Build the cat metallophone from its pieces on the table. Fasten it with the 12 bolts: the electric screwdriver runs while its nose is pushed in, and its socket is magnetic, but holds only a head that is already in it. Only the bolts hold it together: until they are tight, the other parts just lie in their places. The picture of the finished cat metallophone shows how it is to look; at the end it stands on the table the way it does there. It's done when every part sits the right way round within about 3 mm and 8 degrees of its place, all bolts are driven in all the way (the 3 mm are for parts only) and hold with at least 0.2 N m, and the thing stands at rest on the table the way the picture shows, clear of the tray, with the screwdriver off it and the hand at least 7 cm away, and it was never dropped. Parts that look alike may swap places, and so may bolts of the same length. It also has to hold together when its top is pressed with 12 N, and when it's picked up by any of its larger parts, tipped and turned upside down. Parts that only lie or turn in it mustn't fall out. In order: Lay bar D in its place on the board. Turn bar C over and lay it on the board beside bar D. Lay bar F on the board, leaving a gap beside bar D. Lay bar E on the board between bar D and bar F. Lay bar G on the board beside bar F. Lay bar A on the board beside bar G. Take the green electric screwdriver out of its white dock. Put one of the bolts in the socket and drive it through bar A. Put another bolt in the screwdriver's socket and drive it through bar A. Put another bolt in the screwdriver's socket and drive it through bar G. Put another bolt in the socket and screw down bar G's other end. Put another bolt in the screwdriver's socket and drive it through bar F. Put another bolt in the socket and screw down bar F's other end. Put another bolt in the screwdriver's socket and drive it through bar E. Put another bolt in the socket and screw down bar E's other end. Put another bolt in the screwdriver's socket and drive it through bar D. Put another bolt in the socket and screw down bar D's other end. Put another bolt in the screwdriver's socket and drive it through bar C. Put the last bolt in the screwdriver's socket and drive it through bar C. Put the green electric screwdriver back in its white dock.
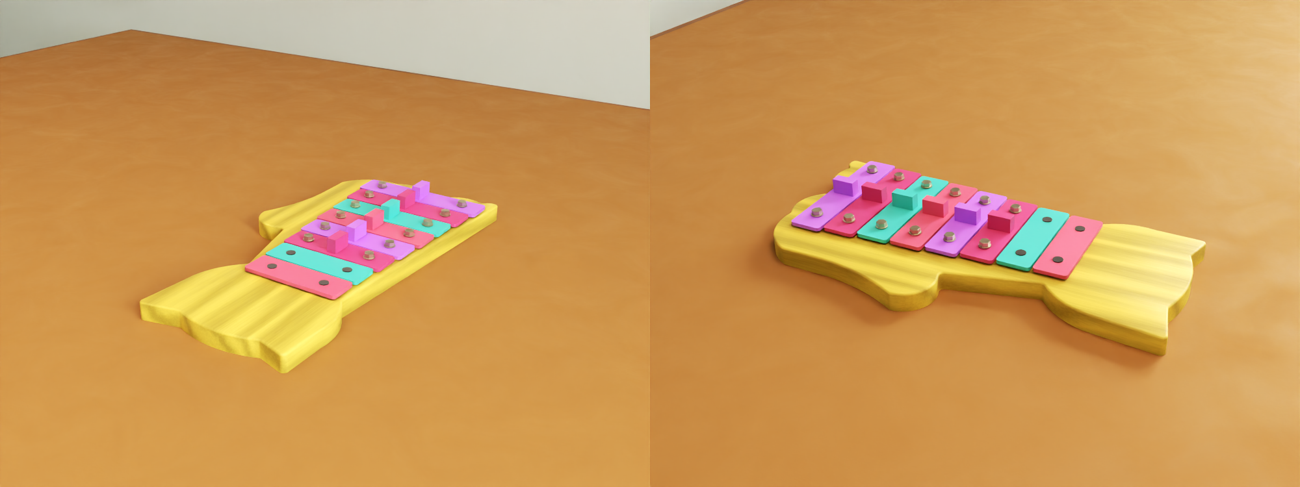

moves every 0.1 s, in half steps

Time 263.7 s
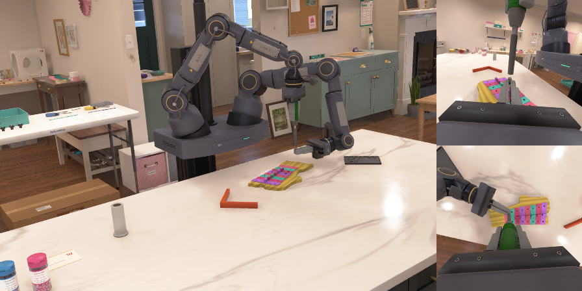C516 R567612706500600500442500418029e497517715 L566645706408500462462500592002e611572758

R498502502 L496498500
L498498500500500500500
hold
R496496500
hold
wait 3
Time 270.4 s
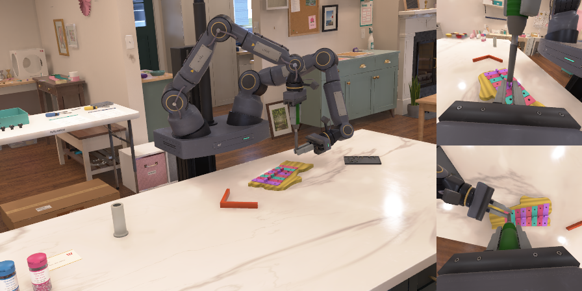C516 R568615706500600500442500418029e499519715 L567645706409521463462499592011e608561757

R494494500 L504500504
R490494498 L512500508500502496500
R484492498 L526500515502504490500
R476492495 L537500521506508480500
R462500493 L549502527511518466500
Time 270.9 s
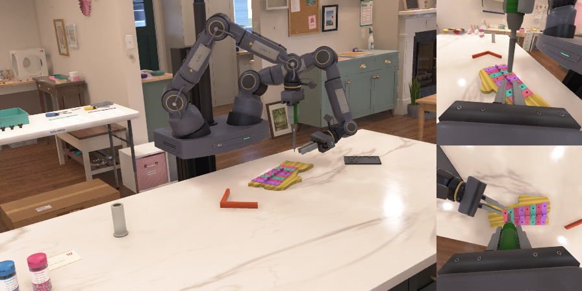C516 R565614706500600500442500418029e496517715 L573645709410528466465500594011e607558758

R448512491 L557504531511530452500
R436524490 L565506538509542442500
R434534492 L569506540506552438500
R440540495 L567506542501560440500
R448540497 L567508540495568444500
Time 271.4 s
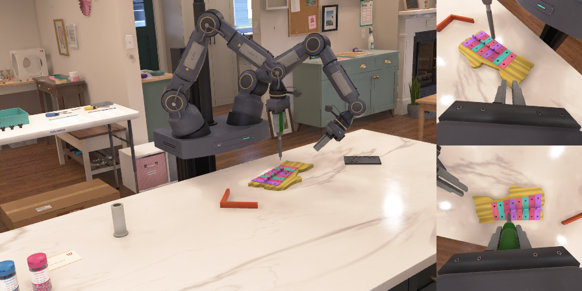C516 R549622703500600500442500418029e489513712 L591647719431572503507502600011e597543752

R464534497 L563510536489572452500
R478528499 L563510534485578456500
R488516502 L559510527481578464500
R494508502 L557510525479580471500
L555510523477584477500
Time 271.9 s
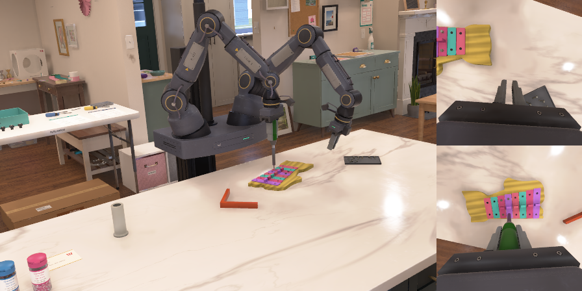C516 R544629703500600500442500418029e490514711 L609650728475594523572502570011e590534751

R498500500 L550512519476582481500
L548514519476584487500
L544512517478584493500
L542514519480586496500
L538514517482584500500
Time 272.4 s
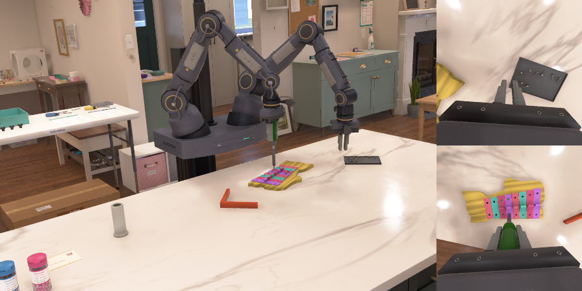C516 R544629703500600500442500418029e490514711 L622654733499599511600501496011e593532762

L536514515486584502500
L536514515488582504500
L530516515492574504500
L522520513494558502500
L514520506496540502500
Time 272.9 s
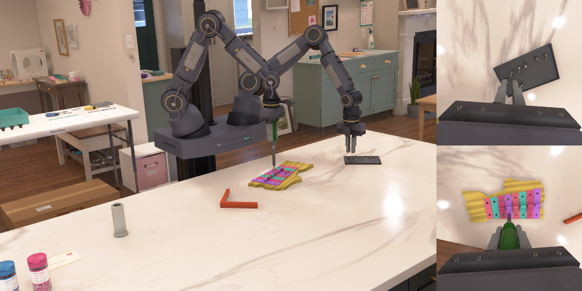C516 R544629703500600500442500418029e490514711 L631659736500600500573500432011e602539774

L506518504498524500500
L502516504500512500500
L498510502
hold
hold
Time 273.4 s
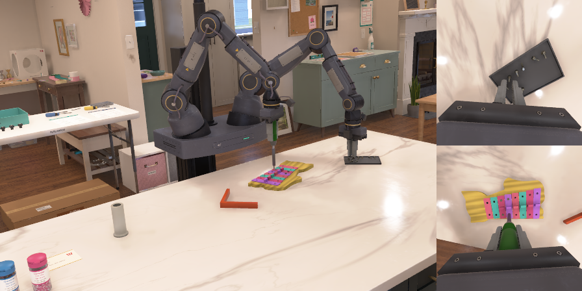C516 R544629703500600500442500418029e490514711 L632663737499600500565500424011e604542775

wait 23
R496498502
R494500502
R492504504
R492506504
R492506504
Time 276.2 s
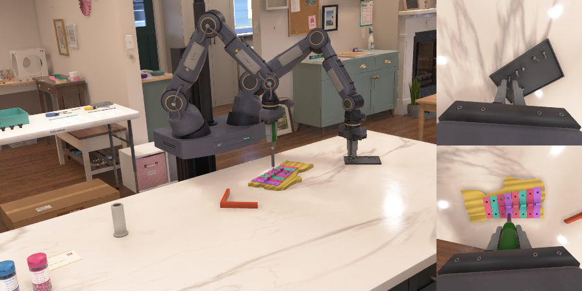C516 R543631704500600500442500418029e490514711 L632663737499600500565500424011e604542775

R492504504
R492504502
R494506502
R496506500
R498504500
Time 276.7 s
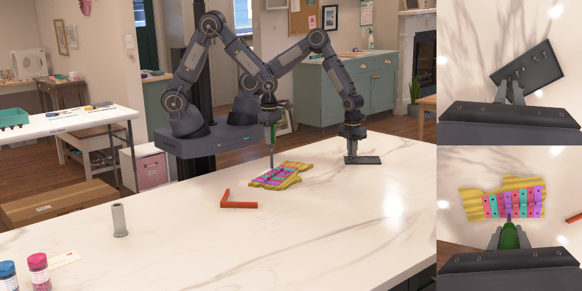C516 R542633704500600500442500418029e491515711 L632663737499600500565500424011e604542775

R498506500
R496508500
R496508500
R496504500
R498502500
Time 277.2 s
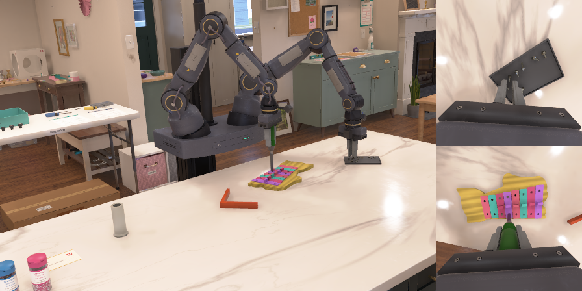C516 R542635704500600501442500418029e492516711 L632663737499600500565500424011e604542775

R498502500
R498498500
hold
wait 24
R496500500 L498500502500498500500
R496504500 L500502502500496500500
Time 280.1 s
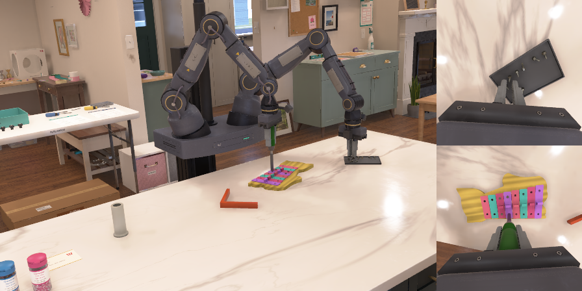C516 R542635704500600501442500418029e493516711 L632664737499600500566501424011e604542775

R498506500 L502504504500494500500
R498508500 L502506504500494500500
R496508500 L502508502500494500500
L500506500
R496506500 L498504500
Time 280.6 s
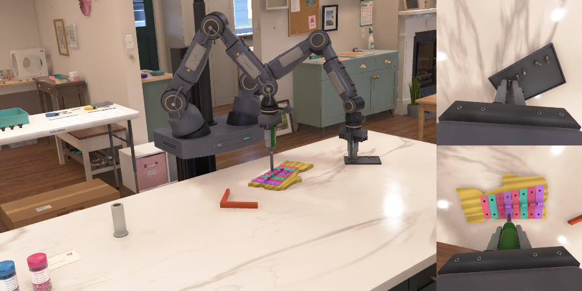C516 R542636704500600501442500418029e493516711 L633666738499600500569501427011e605544775

L498502500
L498502500
hold
hold
hold
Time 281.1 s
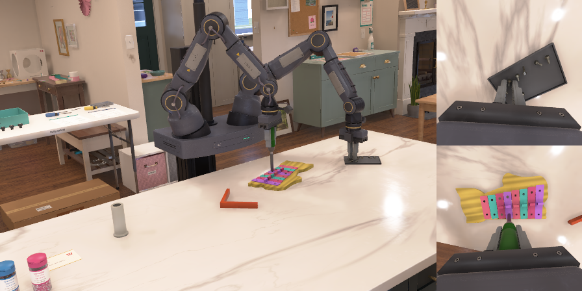C516 R542636704500600500442500418029e493516711 L633666738499600500569501427011e605544774

hold
hold
hold
hold
R496506500 L498496500500500498497
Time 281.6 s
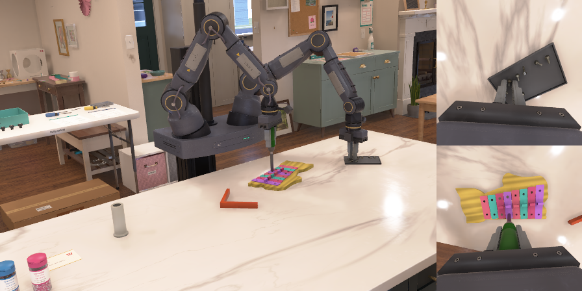C516 R542636704500600500442500418029e493516711 L633666738499600500569501427011e605544774

hold
R498508500 L498498500500500500505
R498508500
R496508500
R496508500 L498496502
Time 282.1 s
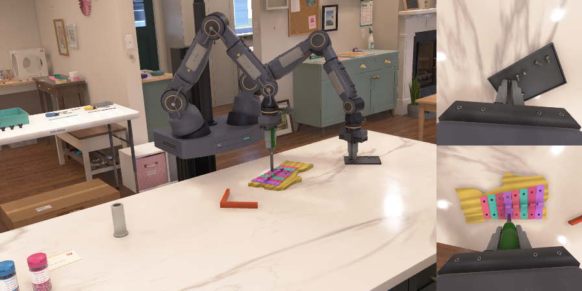C516 R542637704500600500442500418029e494517711 L633666738499600500569501427009e605544774

R496508500 L498494504
L498494506
L500496510
L500498512
L500498510
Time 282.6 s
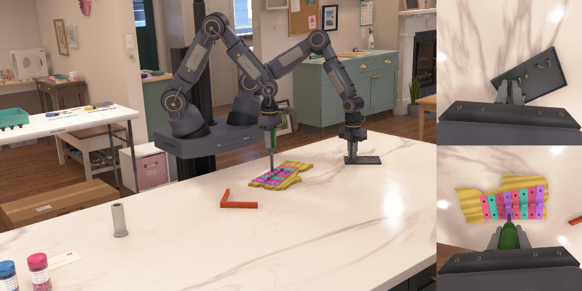C516 R542637704500600500442500418029e494517711 L633666740499600500569500427009e605544776

L500500506
L498502504
L498502502
L498500500500500500515
L498498500
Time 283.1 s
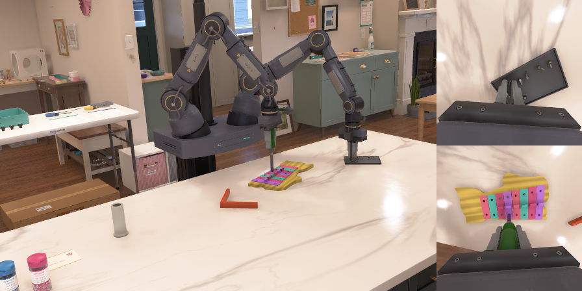C516 R542637704500600500443500418029e494517711 L633666740499600500569501427009e605544776

hold
L494498498
L492498496500500500504
R496500500 L494500496500500500487
R496496500 L494502498
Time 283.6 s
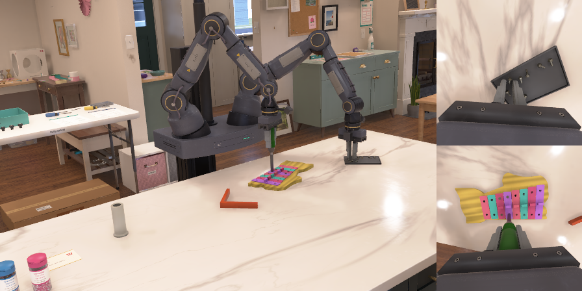C516 R542636704500600500442500418029e494516711 L633667740499600500569501427011e605544776

L496504500
L496502500
L498500500
L498500500500500498489
hold
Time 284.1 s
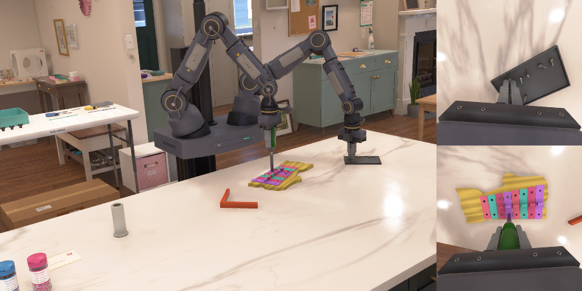C516 R542636704500600500442500418029e493516711 L633667740500600500569500427003e605544775

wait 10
R496500500
R496498500
R496490500
R498480502
R500476502
